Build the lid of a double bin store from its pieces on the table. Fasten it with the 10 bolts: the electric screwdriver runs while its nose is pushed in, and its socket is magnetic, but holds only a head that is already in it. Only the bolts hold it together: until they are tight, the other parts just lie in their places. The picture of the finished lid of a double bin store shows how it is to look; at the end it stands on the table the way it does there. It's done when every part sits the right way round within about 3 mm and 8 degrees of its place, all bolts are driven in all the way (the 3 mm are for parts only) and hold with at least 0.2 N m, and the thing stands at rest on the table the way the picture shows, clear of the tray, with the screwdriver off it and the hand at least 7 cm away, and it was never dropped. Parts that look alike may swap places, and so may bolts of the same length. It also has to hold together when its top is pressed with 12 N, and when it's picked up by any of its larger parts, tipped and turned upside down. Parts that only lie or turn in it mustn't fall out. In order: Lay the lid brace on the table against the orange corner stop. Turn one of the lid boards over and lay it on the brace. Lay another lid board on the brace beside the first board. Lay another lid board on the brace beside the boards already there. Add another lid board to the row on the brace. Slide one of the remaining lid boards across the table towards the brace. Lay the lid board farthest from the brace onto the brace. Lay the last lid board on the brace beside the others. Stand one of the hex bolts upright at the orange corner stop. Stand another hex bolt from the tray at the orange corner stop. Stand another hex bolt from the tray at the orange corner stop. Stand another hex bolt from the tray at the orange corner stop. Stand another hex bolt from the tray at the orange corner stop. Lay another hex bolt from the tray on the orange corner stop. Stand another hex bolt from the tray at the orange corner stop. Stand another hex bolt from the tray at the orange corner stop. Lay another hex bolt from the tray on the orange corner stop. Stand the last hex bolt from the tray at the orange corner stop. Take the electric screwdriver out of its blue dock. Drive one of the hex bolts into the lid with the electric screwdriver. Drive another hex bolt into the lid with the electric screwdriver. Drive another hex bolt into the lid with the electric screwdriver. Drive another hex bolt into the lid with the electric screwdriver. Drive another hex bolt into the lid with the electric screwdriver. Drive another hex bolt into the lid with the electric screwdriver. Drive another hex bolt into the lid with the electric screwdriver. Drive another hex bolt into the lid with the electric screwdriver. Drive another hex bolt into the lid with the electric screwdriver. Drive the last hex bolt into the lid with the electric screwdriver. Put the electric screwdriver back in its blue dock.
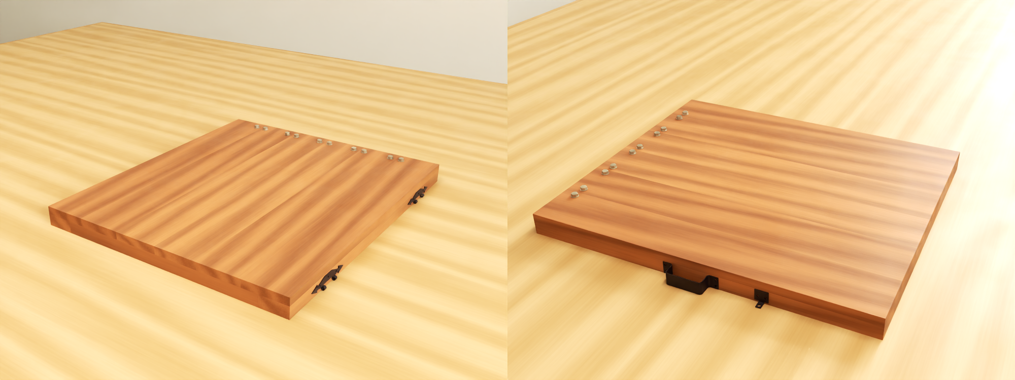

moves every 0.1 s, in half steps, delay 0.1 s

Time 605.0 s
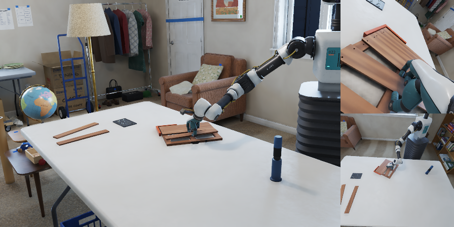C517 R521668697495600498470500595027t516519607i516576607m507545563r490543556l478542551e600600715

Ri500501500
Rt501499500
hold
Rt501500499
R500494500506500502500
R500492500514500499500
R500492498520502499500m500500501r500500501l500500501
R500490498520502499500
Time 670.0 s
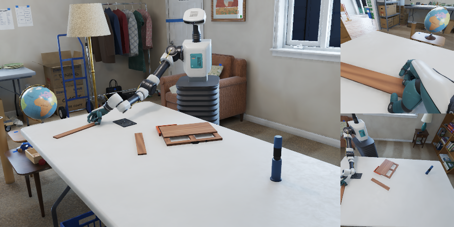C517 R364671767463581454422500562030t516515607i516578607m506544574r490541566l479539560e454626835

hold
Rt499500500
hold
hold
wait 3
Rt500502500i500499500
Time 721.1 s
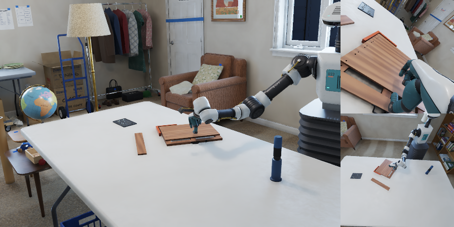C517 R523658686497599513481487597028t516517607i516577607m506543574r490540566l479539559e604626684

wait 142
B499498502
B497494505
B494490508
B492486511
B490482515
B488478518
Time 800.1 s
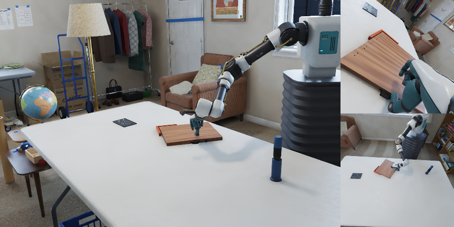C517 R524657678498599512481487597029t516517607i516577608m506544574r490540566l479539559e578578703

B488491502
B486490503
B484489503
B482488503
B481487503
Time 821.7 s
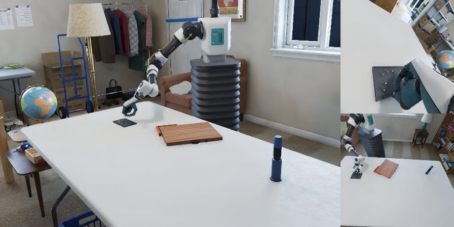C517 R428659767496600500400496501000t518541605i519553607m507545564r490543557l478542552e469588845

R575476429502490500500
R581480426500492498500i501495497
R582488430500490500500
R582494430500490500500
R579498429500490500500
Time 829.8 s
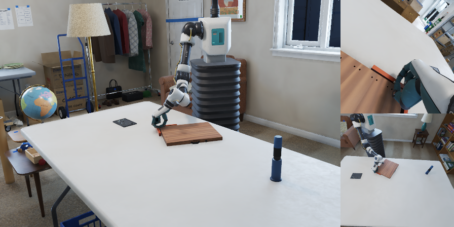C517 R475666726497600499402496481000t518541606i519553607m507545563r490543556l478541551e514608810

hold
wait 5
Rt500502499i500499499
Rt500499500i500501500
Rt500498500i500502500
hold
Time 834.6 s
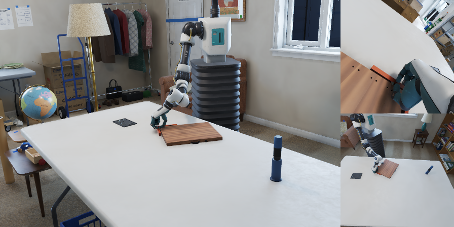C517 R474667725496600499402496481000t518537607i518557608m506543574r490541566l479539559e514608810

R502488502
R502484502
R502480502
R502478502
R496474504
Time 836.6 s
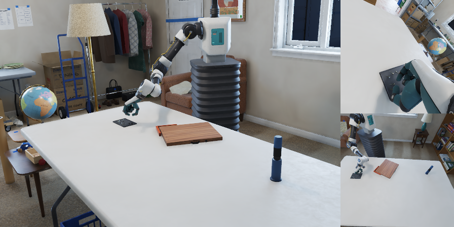C517 R426656762497600501404496528004t518533607i518561608m506543574r490541566l479539559e474593832

R453506541500516500500
R458508537500514502500
R468512530500510502500
R476512524500506500500
R483514517
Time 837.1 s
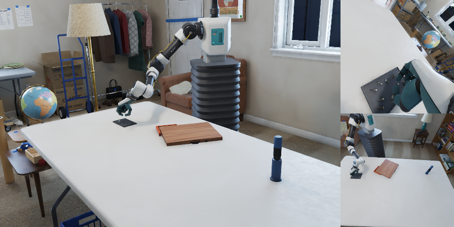C517 R416660771497600501408496538004t518533607i518561608m506543574r490541566l479539559e470589834

R491512513
R498508506
R502502502
hold
hold
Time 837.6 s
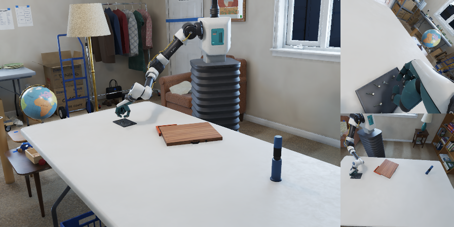C517 R415662772497600501408497538004t518533607i518561608m506543574r490541566l479539559e471590834

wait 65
Rt500501500i500499500
R500500498500496500500
R498504494500490502500
R495510492500484502500
R493512490500480500500
R493514490500478500500
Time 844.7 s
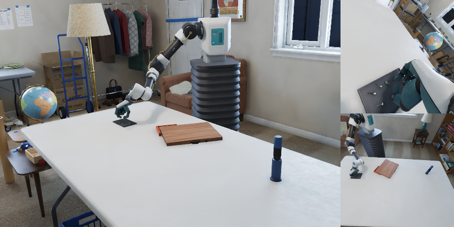C517 R414664771496600501405496531003t518534607i519560608m506543574r490541566l479539559e472591834

R495516490500478500500
R497520492500482500500
R500520494500486500500
R500520496500490502500
R502518500
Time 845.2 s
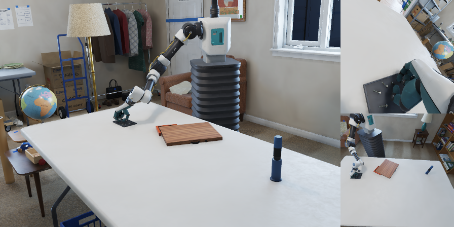C517 R412669769497600501401496516003t518534607i519560608m506543574r490541566l479539559e474593833

R502510500
hold
Ri499500500
hold
Rt500499500
R502500502500500500500
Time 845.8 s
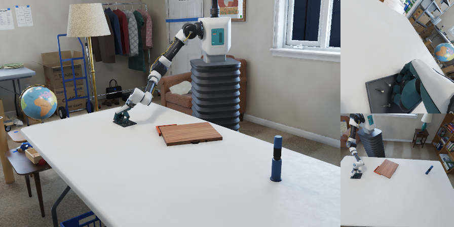C517 R412671769496600501401496514002t517534606i518560608m506543574r490541566l479539559e475594832

Ri500501500
Rt500501501i500499500
Rt500501500
R504498502t500503499i500496499m500500498r500500498l500500498
Rt501505497i501494497m500500497r500500497
R502496500t501505498m500500497l501500497
Rm500500497r500500497
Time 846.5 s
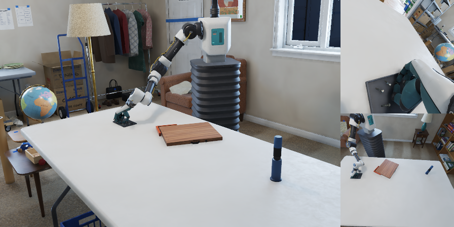C517 R412672769496600501401496514000t518538604i519555606m506543572r491541564l479539558e475594833

R502494500t500503500i500498500m500500497r500500497l501501498
Rm500500497l500500498
R502498502t500503499i500498500m500500497r499500497l500500498
Rt500504499i500497500m500500497l500500498
R502498500m500500497r500501497l500501498
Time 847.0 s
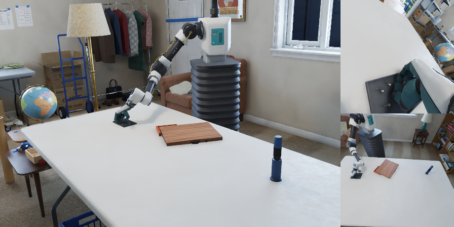C517 R412671769496600501401496514000t518540604i519554605m506543567r490540560l479540554e475594833

Rm500500497l500501498
Ri501497499m500501498r500501498l500501498
R502498500t501505497i501496499m500501498
Rr499501499l500501499
Rm500501499
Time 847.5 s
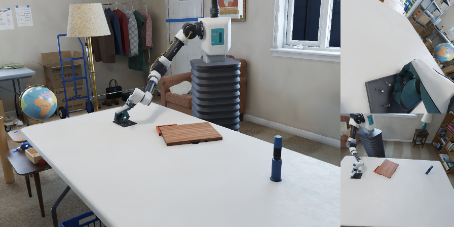C517 R412671769496600501401496514000t518540605i520553606m506544563r490541557l478541552e475594833

Rr500501499
Rt501506497i500497499r500501499
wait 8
R502498500i500498500
R502494500
R502492500i500497500
R502488500t501506497
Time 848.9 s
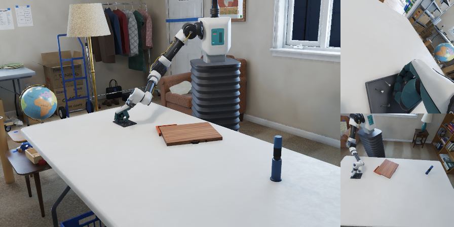C517 R412671769496600501401496514000t518541605i519553606m506545563r490543556l478542551e475594833

R502482500t501504498i501496498
R504476500i501496498
R502498500t500505498
Rt500505498
R502506500i500496498
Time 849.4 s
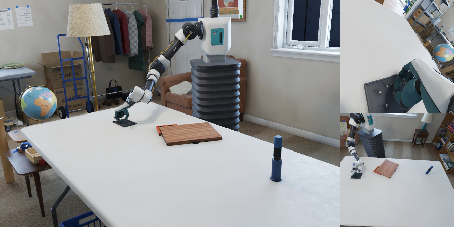C517 R412669769496600501401496514000t518541605i520552606m506545563r490543556l478542551e474593833

hold
hold
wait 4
R504492504
R507484510
R507476516
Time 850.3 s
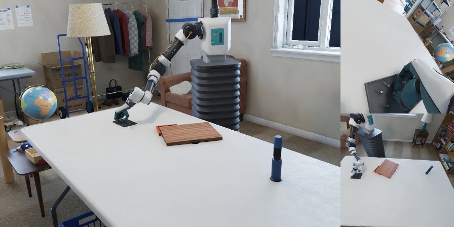C517 R412669769496600501401496514000t517541605i519552607m506545563r490543556l478542551e473592835

R507470518
R507470518t501504498m500500501
R507472516t500500499i500501500m500499504r500499504l500499501
R507478514t500494501i499506501m500497506r500498508l501498506
R507484510t500492501i499508501m500499510r500498506l501498507
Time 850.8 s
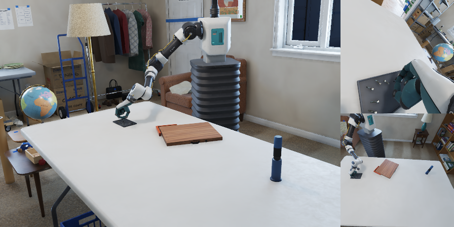C517 R414663773496600500401496514000t517541605i519553607m506544565r490542558l478541552e467586842

R504490506
Rr500500502l500499504
R502496502r500500502l500500502
Rm500500501r500500502l500500501
R502496500r500500502
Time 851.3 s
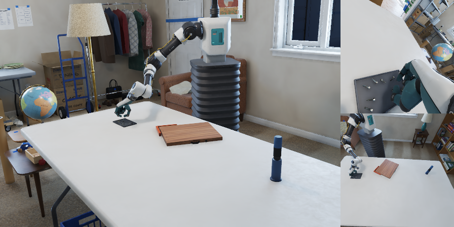C517 R414662775496600501401496514003t518534606i518560608m506544573r490540564l479539559e465584843

hold
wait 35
R502498498
R499502490500506500500
R497510482500512500500
R498520474500516500500
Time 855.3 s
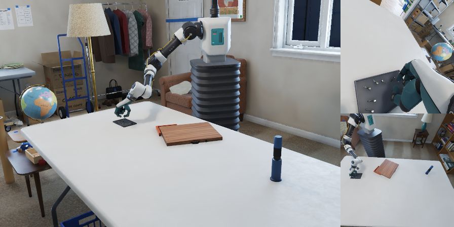C517 R413663773496600500402496518004t518533606i518560608m506543574r490540566l479539559e468587840

R500526474500518500500
R501528478500514500500
R501526484500510500500
R501520492
R502514498
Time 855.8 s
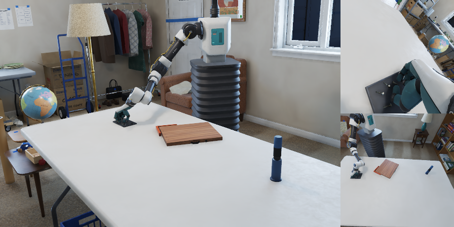C517 R413670768497600501404497529004t518533606i518560608m506543574r490540566l479539559e477595828

hold
R502500500
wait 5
Rt501501501i500499501
Rt500501500i500498500
R502498502t501504498i501496498m500500498r500500498l500500498
R504496502500502500500t501506497i501494497m500500497r500500497
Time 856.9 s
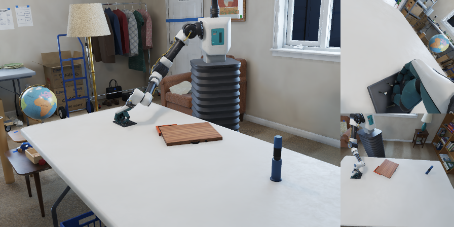C517 R413671768497600501404497528002t518535606i518559608m506543574r490540566l479539559e478595827

Rm500500497l501500497
R502496500m500500497r500500497
Rt500502500i500498500m500500497r500500497l501501498
Rm500500497l500500498
Rm500500497r500500497l500500498
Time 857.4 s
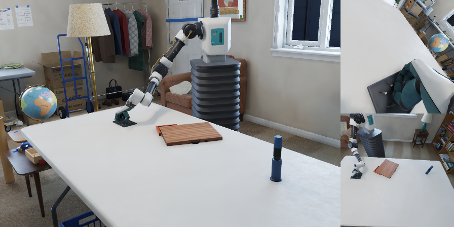C517 R413671768497600501404497529000t518540604i519554605m507543569r490540561l479540556e478595827

Rt500502500m500500497l500500498
Rt500503499i500498500m500500497r500501497l500501498
Rl500501498
Rm500501498
Rr500501499l500501499
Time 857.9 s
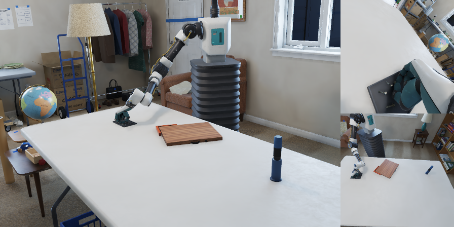C517 R413671768497600501404497529000t518540605i519554606m507544564r490541558l479541552e478595827

Rt500504499
hold
hold
hold
Rt501504498
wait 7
Ri500498500
R502496500
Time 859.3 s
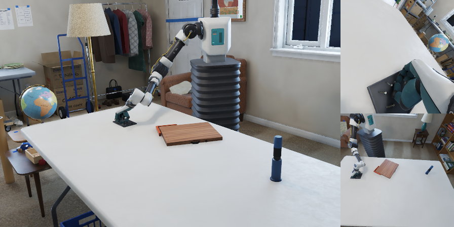C517 R413671768497600501404497529000t518540605i519554606m507544564r490542557l478542552e477595827

R502492500
R502488502t501505497
R502484502i501497499r499501500
R502478500t500503499i501496499
R504474500t500504498i501496498r500501499
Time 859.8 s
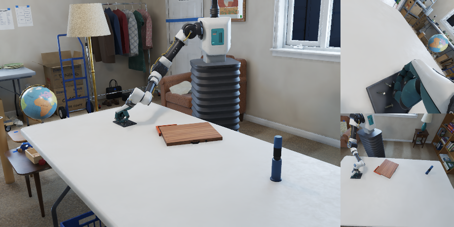C517 R413669768497600501404497529000t518541605i520553606m507544564r490542557l478542552e476594829

R502500502i500496498m500501499l500500499
Ri500496498
hold
R502494498
hold
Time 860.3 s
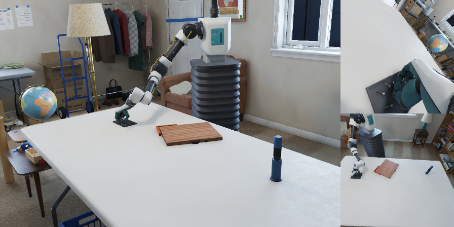C517 R413669768497600501404497529000t518541605i519552606m507545563r490543556l478542551e476594829

hold
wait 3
R505488508
R507476516
R507466522
R510466523
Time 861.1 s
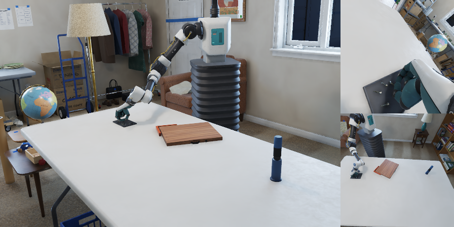C517 R414666771496600501404496529000t518541605i519552606m507545563r490543556l478542551e473592834

R509472519t500503499i500498499m500499501r500500501l500500501
R509480513t500498500i500503500m500499505r499500503l501498503
R506486506t500493501i499507501m500499506r500498508l501498504
Rt500492501i499508501m500499509r500498505l501498507
Rr500499503
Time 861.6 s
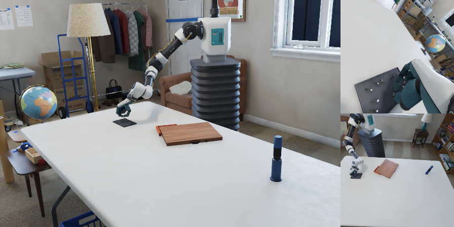C517 R415662774497600501404496529000t518536606i519558607m507544569r490541562l479539555e468588839

Rm500500505r500500502
Rl500500502
Rr500500502
Rr500500502
R502496500500500502500
Rr500499501
hold
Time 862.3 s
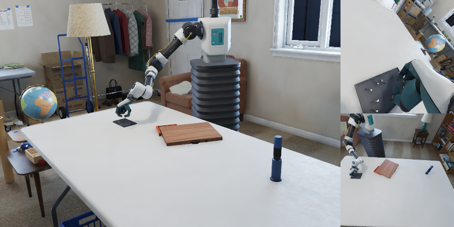C517 R415662774496600501404496529004t518533606i518561608m507544574r490541566l479539560e468588839

hold
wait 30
R500500496t500501500i500499500
R495508488500498500500t500504499i500497499m500500498r500500498l500500498
R493518480t501506497i501494497m500500497r500500497l501500497
R492524476500496500500t500499500i500500501m499500501r500500501l501500500
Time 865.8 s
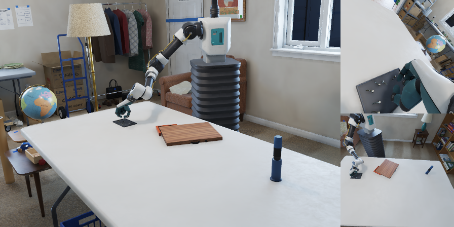C517 R414664772496600501404496528000t518536605i518558607m507544572r490540564l479539558e471590836

R495528478t500498501i500502501m499500502r500500502l500500501
R497526484r500500502
R501520490500498502500
R502514496t500499500
R502510498
